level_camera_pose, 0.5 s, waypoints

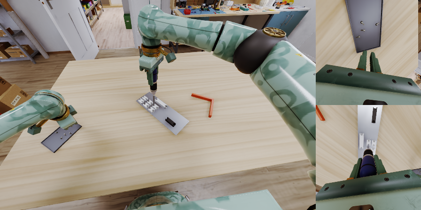R -21 319 402, 0 100 0, -45 0 -89, 33. L -412 464 278, -31 91 26, -64 -41 65, 11. Base. Camera 519, 0 78 63, 100 0 0
R495580351500600500455500411033 L397616320469591526436459565011 B500500500

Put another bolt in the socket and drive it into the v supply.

R495580351500600500455500411023 L387616309488599503401488496011
